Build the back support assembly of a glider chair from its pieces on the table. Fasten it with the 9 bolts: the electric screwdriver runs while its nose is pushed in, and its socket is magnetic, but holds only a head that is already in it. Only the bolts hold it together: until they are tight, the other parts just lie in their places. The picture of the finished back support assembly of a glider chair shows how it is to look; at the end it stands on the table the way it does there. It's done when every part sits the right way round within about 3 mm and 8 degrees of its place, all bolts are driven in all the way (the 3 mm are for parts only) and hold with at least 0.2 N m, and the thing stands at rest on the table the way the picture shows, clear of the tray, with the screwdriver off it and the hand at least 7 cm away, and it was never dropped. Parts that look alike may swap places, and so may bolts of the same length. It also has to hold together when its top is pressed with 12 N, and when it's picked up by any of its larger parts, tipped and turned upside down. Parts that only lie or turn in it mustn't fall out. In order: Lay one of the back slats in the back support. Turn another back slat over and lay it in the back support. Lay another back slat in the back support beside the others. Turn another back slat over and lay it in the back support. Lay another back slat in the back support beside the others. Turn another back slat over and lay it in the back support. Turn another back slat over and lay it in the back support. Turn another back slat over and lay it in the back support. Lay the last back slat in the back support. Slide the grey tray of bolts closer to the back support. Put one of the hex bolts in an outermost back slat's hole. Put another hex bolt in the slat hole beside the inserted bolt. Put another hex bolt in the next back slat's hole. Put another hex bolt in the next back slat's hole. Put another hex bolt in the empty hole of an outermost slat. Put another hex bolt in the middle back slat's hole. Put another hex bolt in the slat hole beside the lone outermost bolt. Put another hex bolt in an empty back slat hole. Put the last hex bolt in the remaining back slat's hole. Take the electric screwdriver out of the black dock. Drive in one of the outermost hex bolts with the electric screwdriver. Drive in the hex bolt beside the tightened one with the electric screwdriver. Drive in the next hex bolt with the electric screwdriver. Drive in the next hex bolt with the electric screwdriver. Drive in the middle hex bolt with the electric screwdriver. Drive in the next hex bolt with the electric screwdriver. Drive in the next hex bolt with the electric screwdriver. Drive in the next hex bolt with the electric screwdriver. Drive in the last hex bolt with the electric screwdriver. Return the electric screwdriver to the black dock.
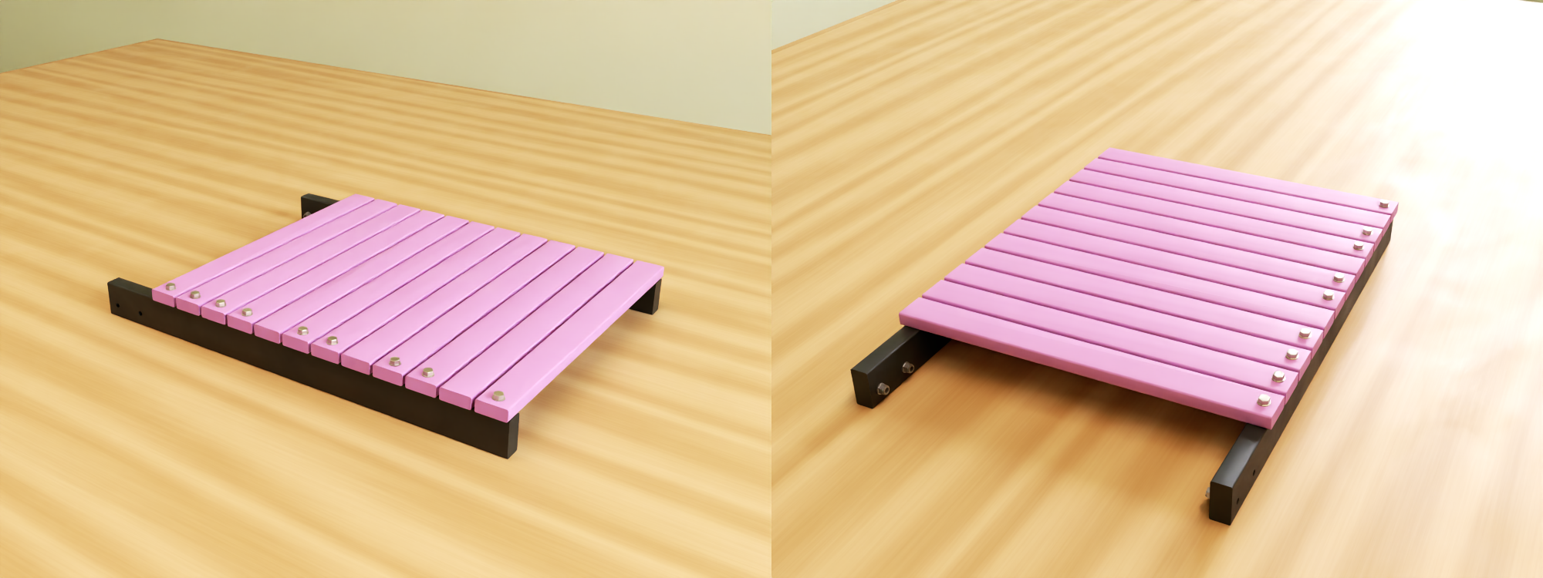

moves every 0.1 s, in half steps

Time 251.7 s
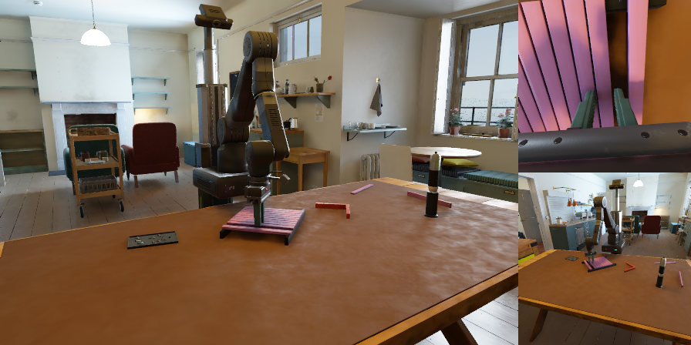C511 R494598527500600500472500404026e496455564

R498472502500500500510
R492454502
R486436505
R476422507
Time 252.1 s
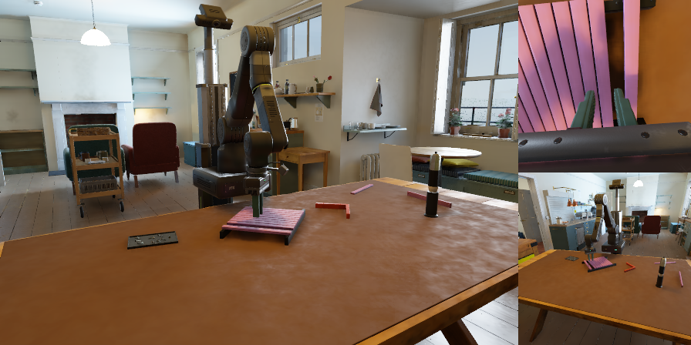C511 R492589528500600500472500404026e493448570

R469414510
R461418512
R457428515500500500500
R461442512
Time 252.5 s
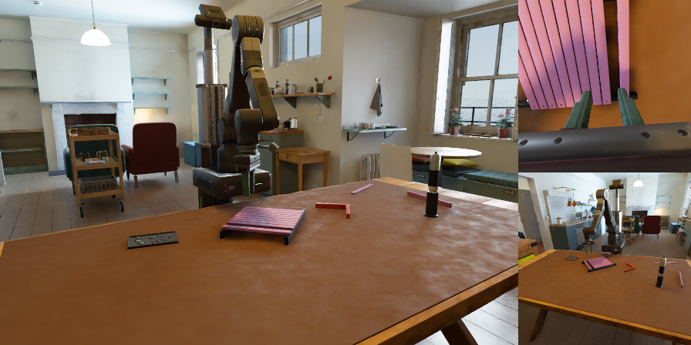C511 R484572530500600500472500404036e484437582

R469452512
R479466509
R486476505
R494488502
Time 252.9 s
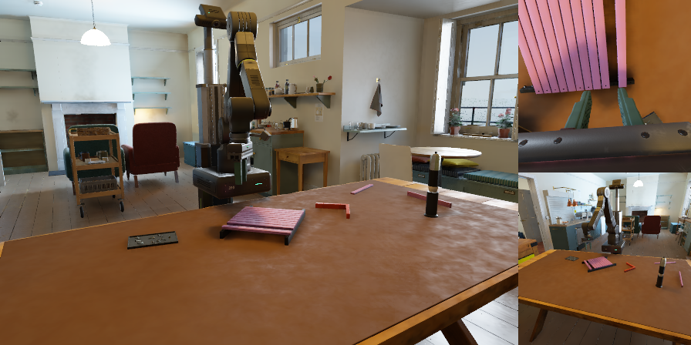C511 R479564532500600500472500404036e480433589

R498494502
hold
hold
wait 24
R502498504500500500503
